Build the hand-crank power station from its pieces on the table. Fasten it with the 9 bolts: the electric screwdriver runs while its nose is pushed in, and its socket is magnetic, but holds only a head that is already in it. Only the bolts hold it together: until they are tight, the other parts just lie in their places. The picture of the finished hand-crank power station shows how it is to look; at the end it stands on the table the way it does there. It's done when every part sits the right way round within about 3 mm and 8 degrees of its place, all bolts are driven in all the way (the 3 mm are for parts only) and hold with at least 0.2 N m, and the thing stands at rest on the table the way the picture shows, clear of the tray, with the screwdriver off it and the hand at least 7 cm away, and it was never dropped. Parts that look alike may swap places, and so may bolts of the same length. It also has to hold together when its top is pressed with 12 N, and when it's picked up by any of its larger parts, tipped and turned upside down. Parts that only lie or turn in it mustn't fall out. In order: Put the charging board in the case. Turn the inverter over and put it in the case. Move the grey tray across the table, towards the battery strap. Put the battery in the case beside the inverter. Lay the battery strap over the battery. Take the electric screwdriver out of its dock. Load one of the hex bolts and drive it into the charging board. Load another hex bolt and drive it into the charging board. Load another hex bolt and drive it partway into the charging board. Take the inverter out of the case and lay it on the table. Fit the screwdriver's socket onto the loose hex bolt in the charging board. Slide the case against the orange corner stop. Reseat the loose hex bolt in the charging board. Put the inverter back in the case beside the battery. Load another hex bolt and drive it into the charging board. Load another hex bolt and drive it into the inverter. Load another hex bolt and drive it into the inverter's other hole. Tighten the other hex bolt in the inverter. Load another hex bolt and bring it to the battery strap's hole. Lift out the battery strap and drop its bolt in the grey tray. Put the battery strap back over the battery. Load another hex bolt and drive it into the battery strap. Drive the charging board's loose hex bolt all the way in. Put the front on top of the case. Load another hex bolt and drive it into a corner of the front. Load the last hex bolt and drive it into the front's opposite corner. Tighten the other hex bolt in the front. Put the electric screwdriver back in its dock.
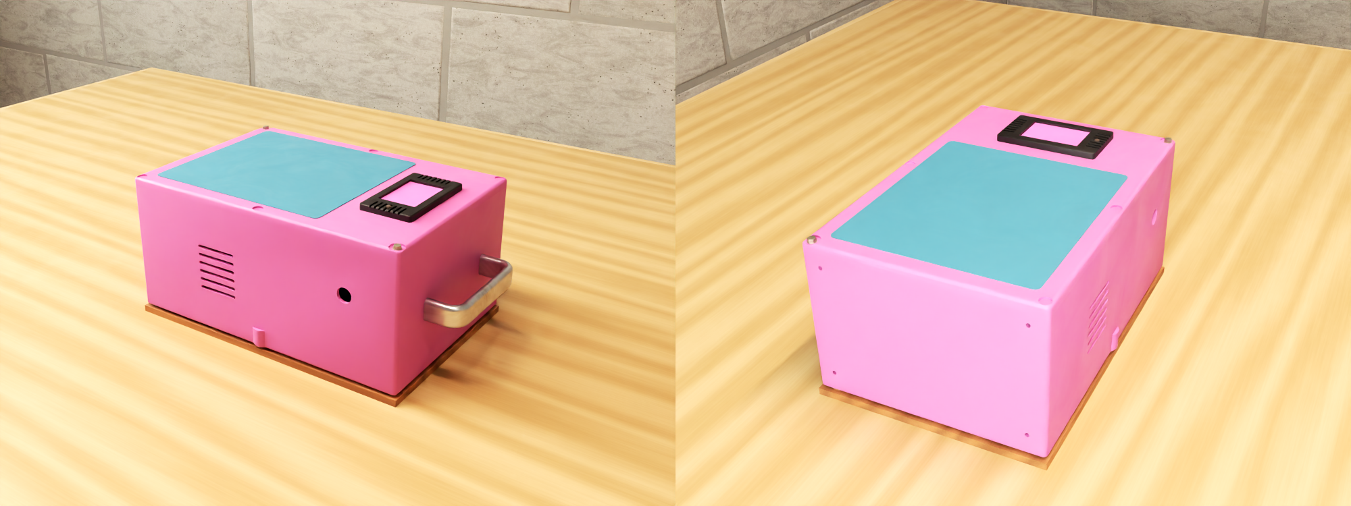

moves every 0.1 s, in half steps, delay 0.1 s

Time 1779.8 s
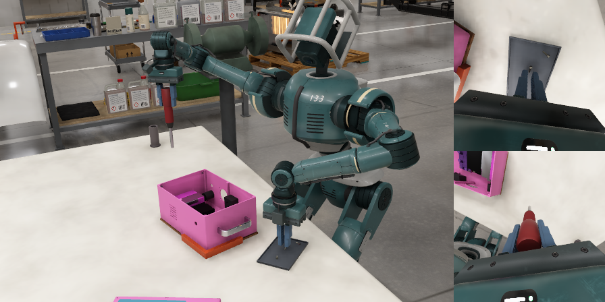C522 R443626675500600498406500534034e465600742 L531699568499600501586501449009e600623549

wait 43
L500502500
L500506500
L500512500498504500500
L500516500
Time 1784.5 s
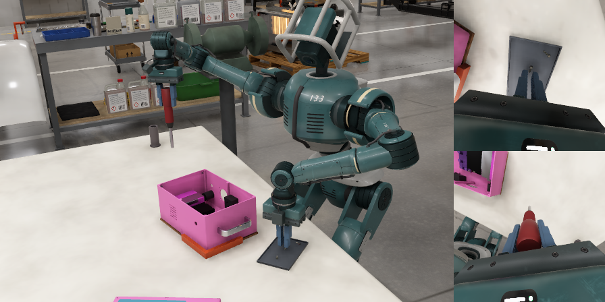C522 R443626675500600498406500534034e465600742 L530700568499600501586501449009e600623549

L500516500500504498500
L502514498
L502510500
hold
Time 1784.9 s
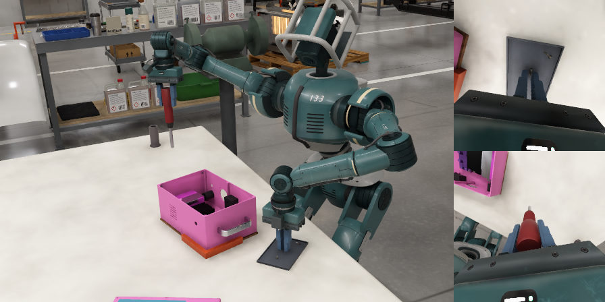C522 R443626675500600498406500534034e465600742 L530703568500600501585500447009e599624549

L500502500
L500502500500500500491
hold
hold
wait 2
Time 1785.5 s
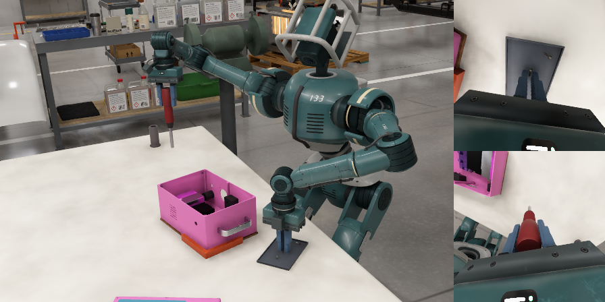C522 R443626675500600498406500534034e465600742 L531704568500600500585500447008e599624549

hold
hold
L502498500
L502492500
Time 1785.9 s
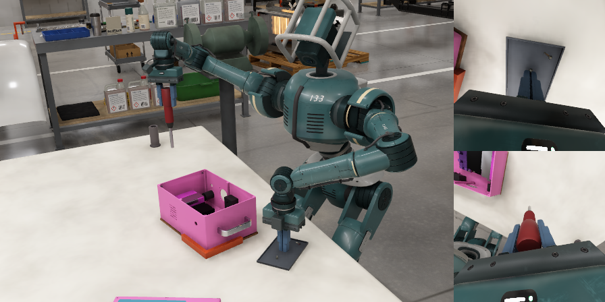C522 R443626675500600498406501534034e465600742 L530704568500600500585500447002e599624549

L500484498
L500478500e502484500
L500480500
L500484500
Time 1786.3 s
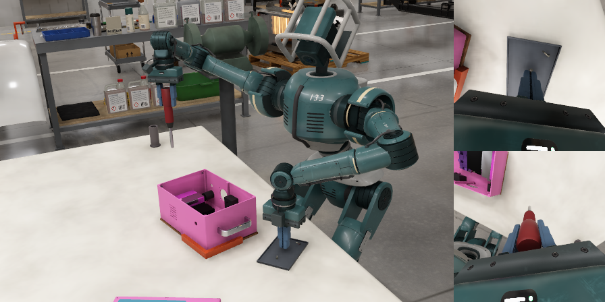C522 R443626675500600498406500534034e465600742 L531700568500600500585500447002e600623549

hold
hold
hold
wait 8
R502498498 L500498500502500502500
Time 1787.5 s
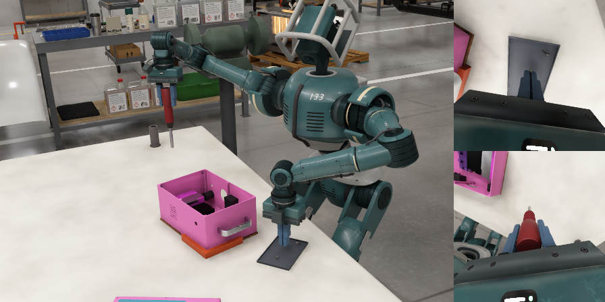C522 R443626675500600498406500534034e465599743 L531699568500600500585500447002e600621549

R512496490 L500496504506494504500
R527496477 L502492512514486509500
R548496458 L503486520527476515500
R568496442 L503478526539466519500
